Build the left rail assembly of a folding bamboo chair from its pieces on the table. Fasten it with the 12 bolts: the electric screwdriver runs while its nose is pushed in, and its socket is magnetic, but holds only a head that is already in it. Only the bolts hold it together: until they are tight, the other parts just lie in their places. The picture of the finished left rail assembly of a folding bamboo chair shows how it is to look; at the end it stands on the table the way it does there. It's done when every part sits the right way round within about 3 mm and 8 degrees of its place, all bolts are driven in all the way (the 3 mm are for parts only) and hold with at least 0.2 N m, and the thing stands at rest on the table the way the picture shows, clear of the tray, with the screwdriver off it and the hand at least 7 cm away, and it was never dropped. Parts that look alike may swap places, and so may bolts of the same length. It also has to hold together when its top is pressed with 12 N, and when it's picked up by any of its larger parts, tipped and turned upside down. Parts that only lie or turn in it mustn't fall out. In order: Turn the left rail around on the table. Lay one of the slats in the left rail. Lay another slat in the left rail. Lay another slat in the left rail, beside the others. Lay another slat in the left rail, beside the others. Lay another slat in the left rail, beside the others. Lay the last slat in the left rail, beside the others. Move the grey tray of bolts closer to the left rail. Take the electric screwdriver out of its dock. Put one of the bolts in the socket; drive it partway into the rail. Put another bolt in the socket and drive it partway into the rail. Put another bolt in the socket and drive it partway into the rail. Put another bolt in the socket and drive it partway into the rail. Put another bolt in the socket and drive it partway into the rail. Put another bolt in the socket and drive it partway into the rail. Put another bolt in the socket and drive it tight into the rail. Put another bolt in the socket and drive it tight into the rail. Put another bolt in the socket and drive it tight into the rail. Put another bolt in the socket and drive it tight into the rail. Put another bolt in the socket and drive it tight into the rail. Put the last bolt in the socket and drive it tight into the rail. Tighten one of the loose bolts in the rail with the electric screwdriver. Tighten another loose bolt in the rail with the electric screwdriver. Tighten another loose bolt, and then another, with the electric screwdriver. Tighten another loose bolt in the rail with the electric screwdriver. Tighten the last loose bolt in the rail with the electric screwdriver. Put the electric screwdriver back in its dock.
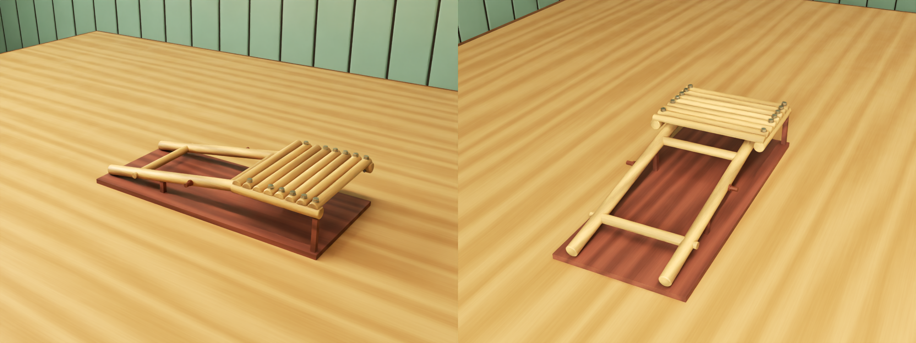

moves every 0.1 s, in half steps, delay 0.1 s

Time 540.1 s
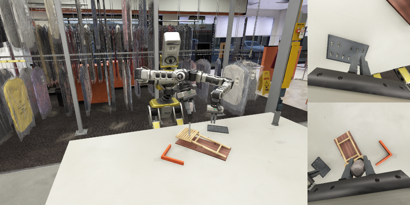C520 R555600473525592470422501437028e480553527 L609646531499600499402499521008e652586590

L502502502
R500498502
hold
L500500500
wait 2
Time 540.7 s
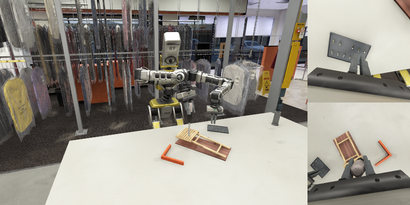C520 R555600473525592470422501437028e479553527 L610646531500600499402500520008e652586589

R500498500
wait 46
R500500502 L500510502
R500502502 L500526502
R498506500 L502542502
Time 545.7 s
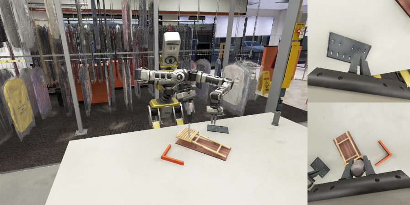C520 R555600473525592470422501437028e479553527 L610649531500600500402500520008e652587589

R498508500 L502550500
R500508500 L502540500500498500500
R500506500e500496500 L502526500
R498504500 L500514500500500500500
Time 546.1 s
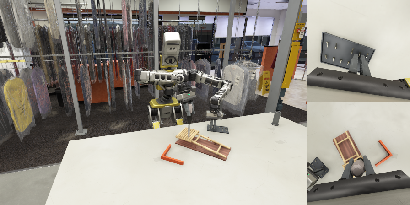C520 R555602473525592470422501437028e479554526 L610657531500600500402500519008e651590590

R498502502 L498508502
R498502502
R498500500
hold
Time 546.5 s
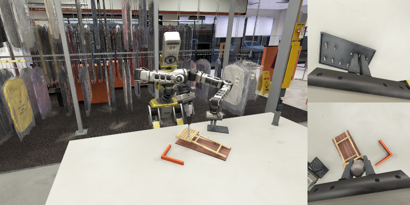C520 R554603473525592470422501437028e479554526 L610658531500600500402500519008e651590589

L498504500500500500497
hold
L500504500500500498497
hold
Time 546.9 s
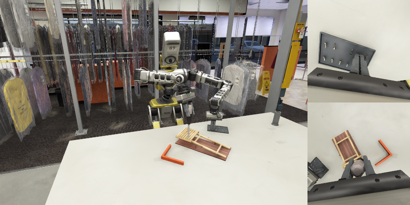C520 R554603473525592470422501437028e479554526 L610658531500600500402500519002e651590589

L502504500500500500500
L502504500500500500504
hold
R500500500
hold
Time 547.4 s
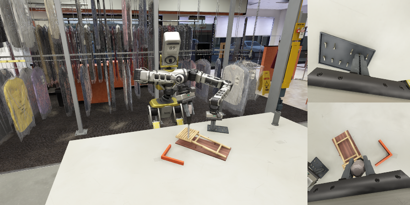C520 R554603473525592470422501437028e479554526 L610658531500600500402500519002e651590589

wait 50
R500500502
hold
R500500500
R500502500
R500506500
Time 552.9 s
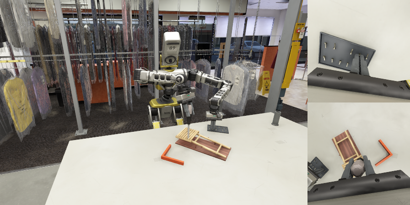C520 R554603473525592470422501437028e478554526 L610658531500600500402500519002e651590589

hold
R500502500
R500504500
hold
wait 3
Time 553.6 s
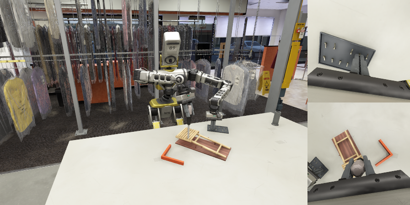C520 R554604473525592470422501437028e478554526 L610658531500600500402500519002e651590589

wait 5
R500502498
hold
R502502496
hold
hold
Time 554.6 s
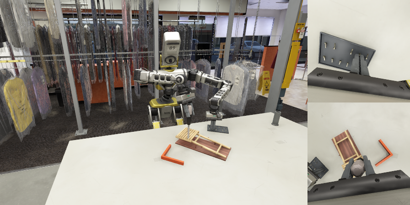C520 R554604473525592470422501437028e479554526 L610658531500600500402500519002e651590589

hold
R502500500
R502500502
hold
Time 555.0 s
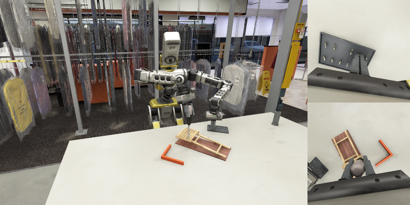C520 R554604473525592470422501437028e479554526 L610658531500600500402500519002e651590589

R500502502
R498500500
hold
R498502498
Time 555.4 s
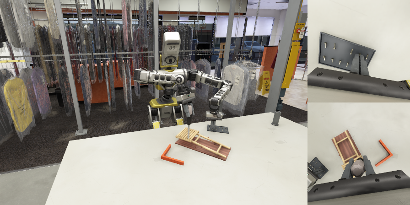C520 R554604473525592470422501437028e478554526 L610658531500600500402500519002e651590589

R500500496
hold
R502500498
hold
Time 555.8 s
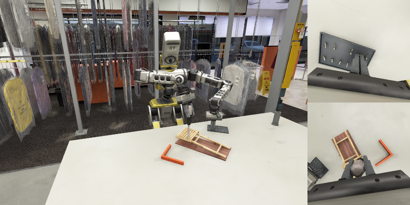C520 R554604472525592470422501437028e479555526 L610658531500600500402500519002e651590589

hold
hold
R502500500
hold
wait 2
